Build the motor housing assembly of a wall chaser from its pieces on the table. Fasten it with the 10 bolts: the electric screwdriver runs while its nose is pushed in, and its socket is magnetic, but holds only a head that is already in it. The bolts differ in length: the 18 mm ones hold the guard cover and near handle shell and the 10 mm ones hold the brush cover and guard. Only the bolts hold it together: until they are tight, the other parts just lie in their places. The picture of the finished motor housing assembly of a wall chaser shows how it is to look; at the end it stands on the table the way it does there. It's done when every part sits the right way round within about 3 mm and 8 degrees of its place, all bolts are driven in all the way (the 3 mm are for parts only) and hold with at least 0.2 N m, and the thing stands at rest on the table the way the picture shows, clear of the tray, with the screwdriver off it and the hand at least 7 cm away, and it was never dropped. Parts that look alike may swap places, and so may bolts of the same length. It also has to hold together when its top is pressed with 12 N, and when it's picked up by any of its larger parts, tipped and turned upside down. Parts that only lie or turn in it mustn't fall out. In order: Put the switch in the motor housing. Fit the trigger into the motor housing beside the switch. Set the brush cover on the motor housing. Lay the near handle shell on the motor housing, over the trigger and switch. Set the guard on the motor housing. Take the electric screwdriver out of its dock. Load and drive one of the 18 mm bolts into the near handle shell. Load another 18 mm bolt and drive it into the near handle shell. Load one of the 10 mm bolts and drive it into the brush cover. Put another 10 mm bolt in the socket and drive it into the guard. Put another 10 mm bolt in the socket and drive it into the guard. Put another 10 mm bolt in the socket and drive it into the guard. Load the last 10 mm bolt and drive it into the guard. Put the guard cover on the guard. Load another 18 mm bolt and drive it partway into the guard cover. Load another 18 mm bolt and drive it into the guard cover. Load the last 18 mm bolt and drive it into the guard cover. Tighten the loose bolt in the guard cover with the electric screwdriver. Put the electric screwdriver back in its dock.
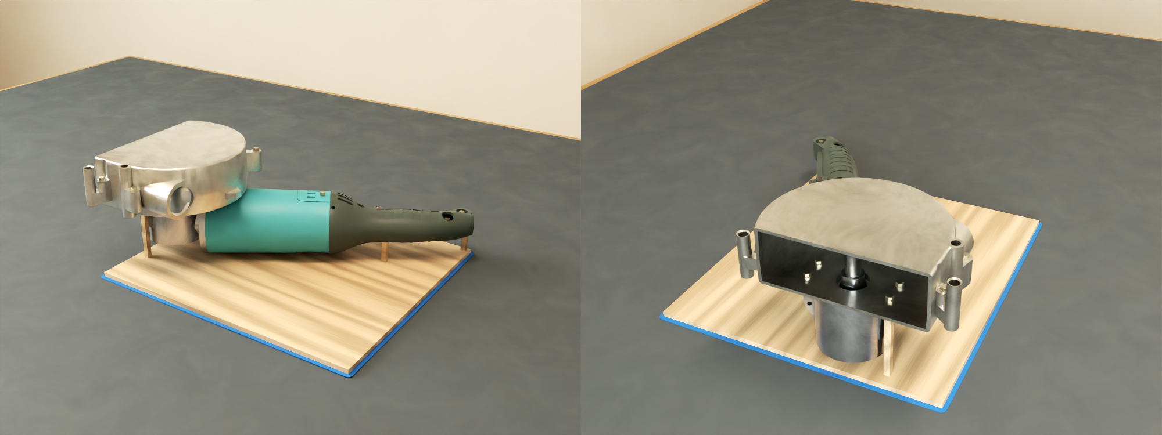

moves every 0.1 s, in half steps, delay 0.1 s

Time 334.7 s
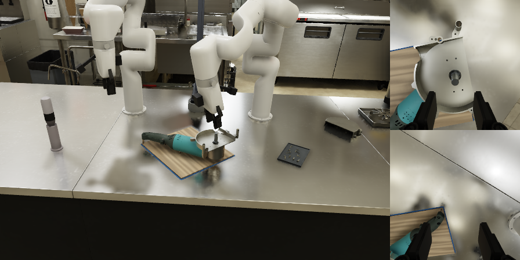C529 R420605519500600500455500589060e426529625 L520621490520597509543500410056e577534562

hold
L500496500
hold
hold
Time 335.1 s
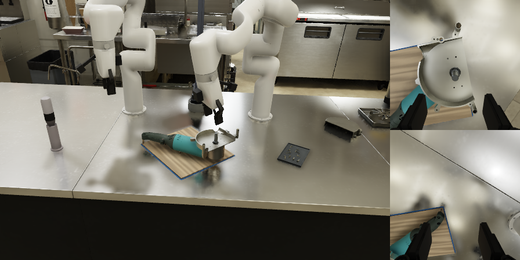C529 R420605519500600500455500589060e426529625 L520619490520597510543500410070e577534562

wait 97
R494500499500498500500 L508500502502502501500
R486498498498494499529 L519502502502506501490
R472496494497486501500 L536504503501512503500
R460492492497478501500 L551508508502518505500
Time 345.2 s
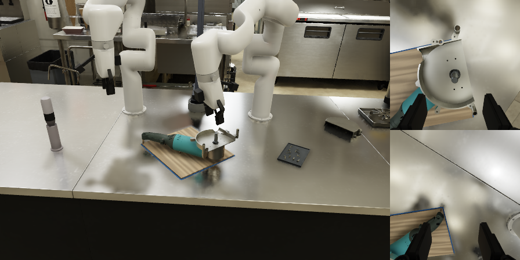C529 R417605518500600499452501588060e425529624 L523619490520597510540501408066e578533564

R446490488495472502500 L570512511503522508500
R433490487493468501500 L584516513502528510500
R432490486493466501500 L588518515502530510500
R430490485494466504500 L593520514500530509500
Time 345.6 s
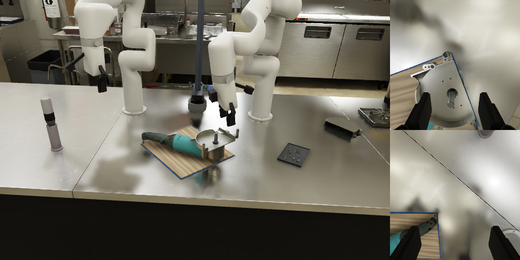C529 R406603516500600496434503575089e424528623 L538622493516598508523504403060e583528575

R432488484494464504500 L592522516500530509500
R430488485494464504500 L594524515500532509500
R427488486494466504500 L592526516501532507500
R428488484493464506500 L592528516501532507500
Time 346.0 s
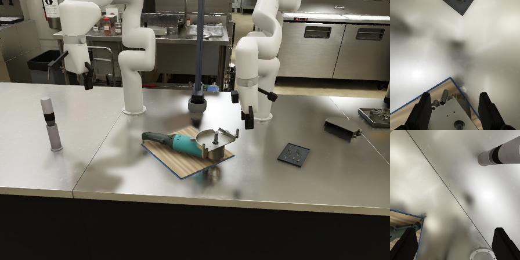C529 R391600513500600491417505556089e422528620 L557627496512599505500506400060e585526587

R427490486493464506500 L592526516500530509500
R430488485493466506500 L590526515498530508500
R430488485493466506500 L591526514498532508500
R430490485493466506500 L590528515499532506500
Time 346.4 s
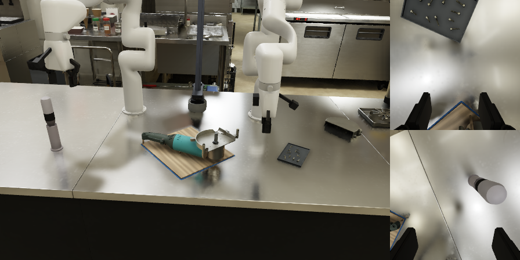C529 R376598510499599486406504533089e420527615 L576633499507600503477505403060e586526592

R433490487493468506500 L593528514497530505500
R444490487495472506500 L588528515497530505500
R460494490496478505500 L580526513497528505500
R469496495496486503500 L572522511497524505500
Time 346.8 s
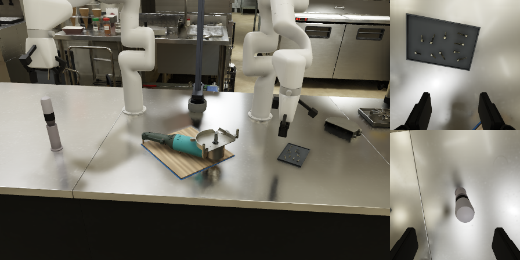C529 R363596507499598482401501510089e418526609 L595638502503600501456502410060e588526593

R484498497497494501500 L553518509498518504500
R496498498499498502500 L537512506499512502500
L519506502
L506502501500502500500
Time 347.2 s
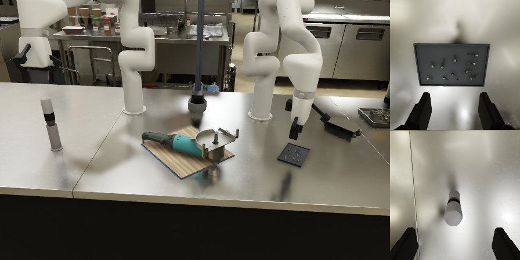C529 R360595506499598481400500506089e418526608 L605642504500600500446500416060e589526592

hold
R500500500
hold
hold
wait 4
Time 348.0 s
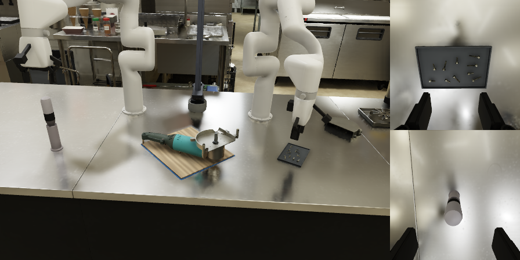C529 R360595506499598481400500506089e418526608 L605642504500600500445500416060e589526592

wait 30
R499504502
R500510504
R501518507
R503524508
R504534511
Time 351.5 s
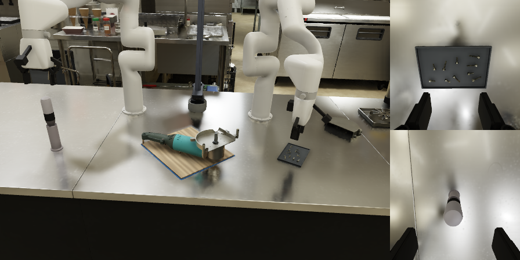C529 R360598507499598481400500506089e418526609 L605642504500600500445500416060e589526592

R505540513501500498473
R504546511
R502548505
R502548501
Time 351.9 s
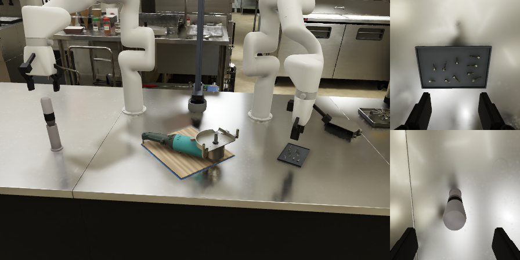C529 R361607509500598481400501506086e418526609 L605642504500600500445500416060e589526592

R499546497
R501546494
R500544491
R499536493
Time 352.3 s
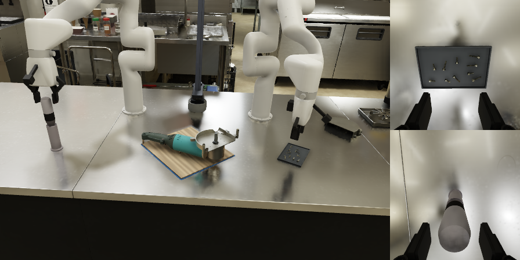C529 R361616509500598482400501506062e417526604 L605642504500600500445500416060e589526592

R498530495
R501522494
R502518496
R501512498
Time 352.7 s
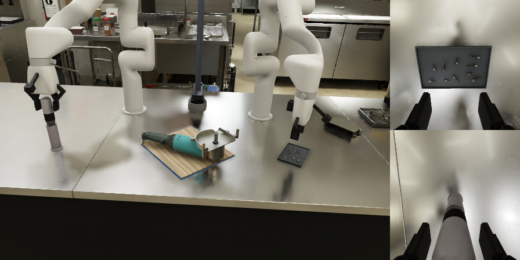C529 R361622507500598482400501506062e417526601 L605642504500600500445500416060e589526592

R500508500
R500506500
R499502497
hold
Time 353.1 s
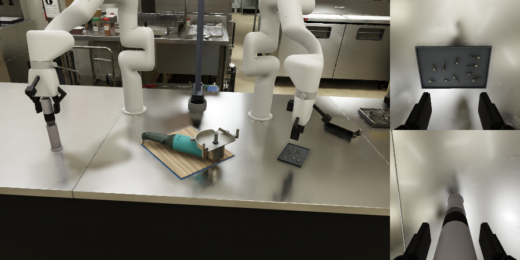C529 R361624507500598481400501506062e417526600 L605642504500600500445500416060e589526592

hold
R500500500500500500460
R500500500500500500460
R500500500500500500460
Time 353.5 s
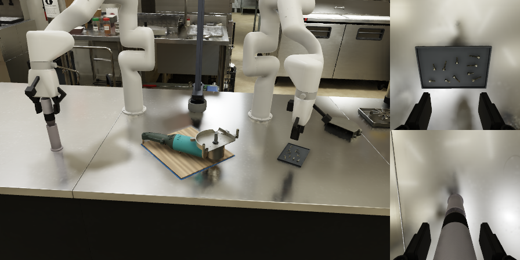C529 R361624507500598481400501506057e417526600 L605642504500600500445500416060e589526592

R500500500500500500460
R500500500500500500460
R500500500500500500461
hold
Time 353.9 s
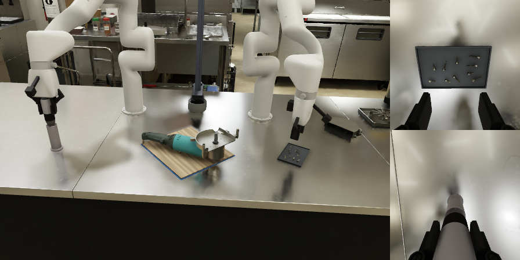C529 R361624507499598481400501506038e417526600 L605642504500600500445500416060e589526592

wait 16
R500498500
R500496500
R500486500
R500474500
R500458500
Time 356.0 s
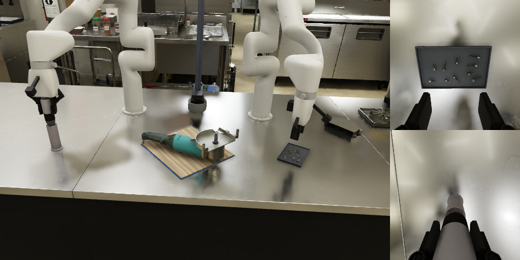C529 R361623507500598481400501506038e417526601 L605642504500600500445500416060e589526592

R498446499
R499432497
R499426497
R500422500
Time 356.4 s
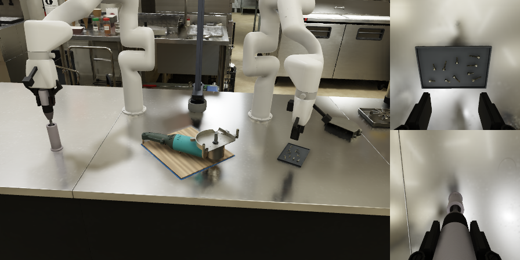C529 R361612507500598481400501506038e418526606 L605642504500600500445500416060e589526592

R498422499
R499430497
R501442498
R498458499
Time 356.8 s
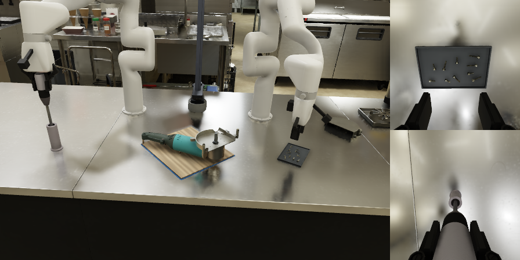C529 R361597507500598481400501506038e418526609 L605642504500600500445500416060e589526592

R498470499
R500486500
hold
hold
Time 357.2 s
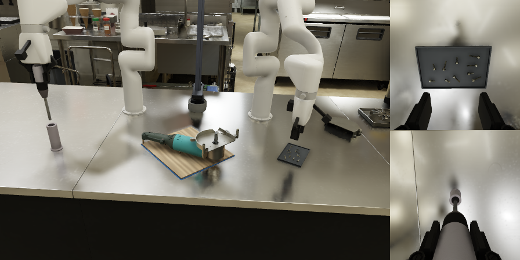C529 R361592507500598481400501506038e418526609 L605642504500600500445500416060e589526592

hold
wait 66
L501504494500502500500
L502508486500506500460
L503518475500510500460
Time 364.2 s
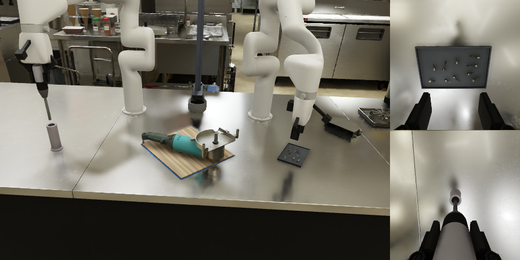C529 R361592507500598481400501506038e418526609 L606642503500600500445500417060e589526590

L503528464498512499460
L503538461500512500460
L505542460500514500467
L503540470500510500500
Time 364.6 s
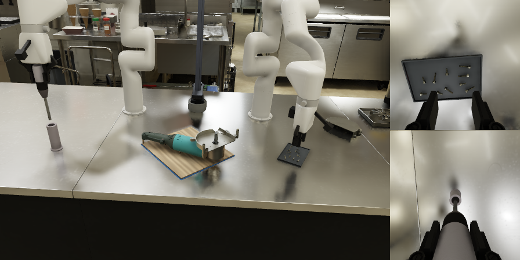C529 R361592507500598481400501506038e418526609 L606649496500600500438501422034e592527578

L501536483497506501500
L500526491
L501518498
L501508498
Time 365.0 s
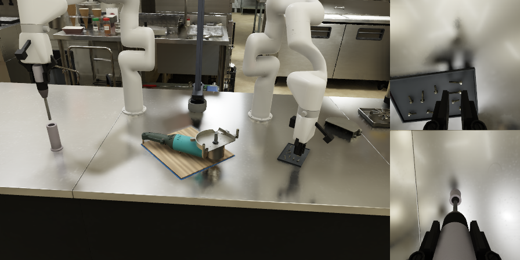C529 R361592507500598481400501506038e418526609 L607655492500600500434500425015e594529572

hold
hold
hold
hold
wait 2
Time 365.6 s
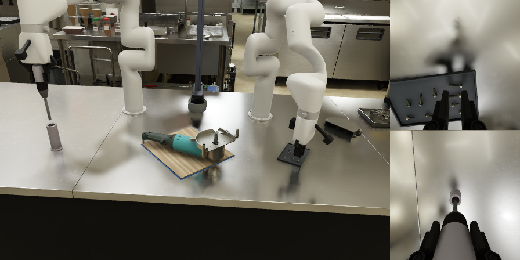C529 R361592507500598481400501506038e418526609 L607656492500600499434499425015e594529572

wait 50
L500502500
L500504500500500500513
L500506500
L500508500
L500510500
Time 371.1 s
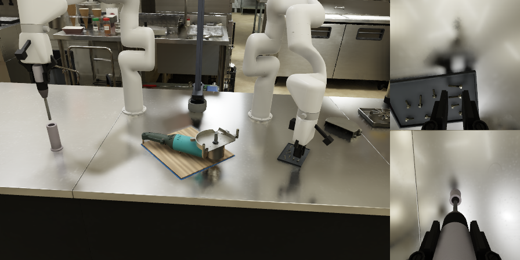C529 R361592507500598481400501506038e418526609 L607657492500600499434499425027e594529571

L500512500
L500512500
L500512500
L500510500500502500500
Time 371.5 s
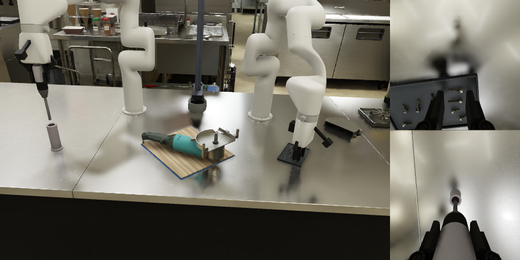C529 R361592507500598481400501506038e418526609 L607660492500600500434500425028e594530569

L500510500
L500510500
L500508500
L500508500
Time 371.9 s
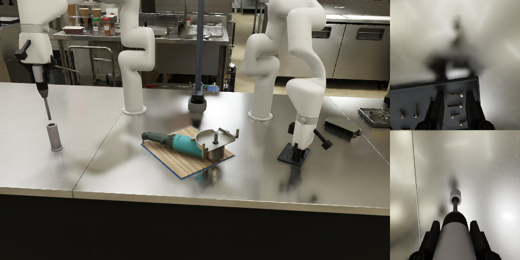C529 R361592507500598481400501506038e418526609 L607662492500600500434500425028e595531568

L500506500
L500506500
L500504500
L500506500
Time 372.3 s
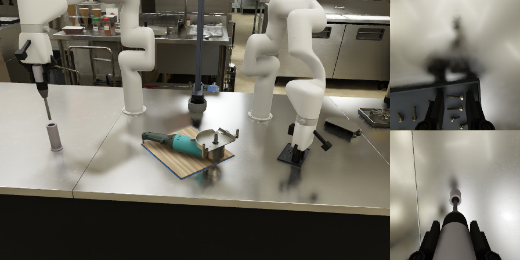C529 R361592507500598481400501506038e418526609 L607663492500600500434500425028e595531567

L498504499
L500500500
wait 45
L500500500500500500472
hold
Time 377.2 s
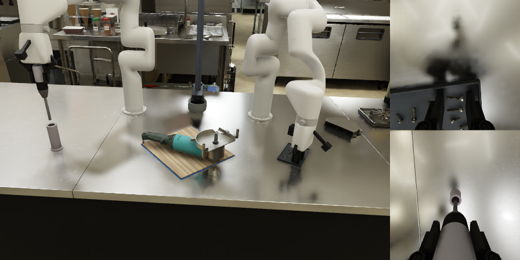C529 R361592507500598481400501506038e418526609 L607663492500600500434500425028e595531566

hold
hold
hold
hold
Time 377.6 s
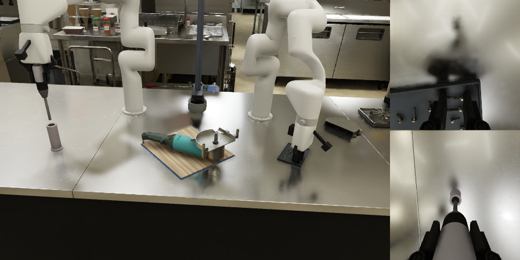C529 R361592507500598481400501506038e418526609 L607663492500600500434500425021e595531566

hold
L500498500
L498494499
L498490499
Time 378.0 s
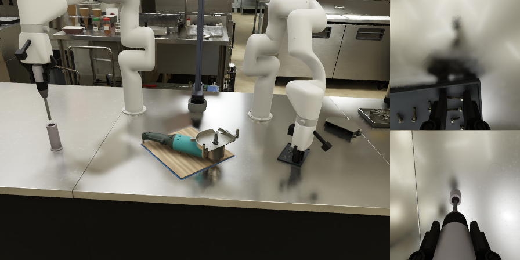C529 R361592507500598481400501506038e418526609 L607663492500600500434500425020e595531567

L495486497
L490484493
L482486487
L471492482
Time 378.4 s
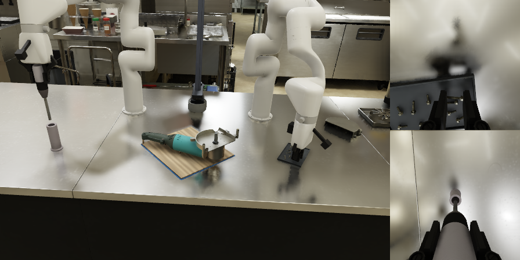C529 R361592507500598481400501506038e418526609 L604660491500600500434500425020e594530568

L464496479
L456498475
L456500475
L454500472500500500500
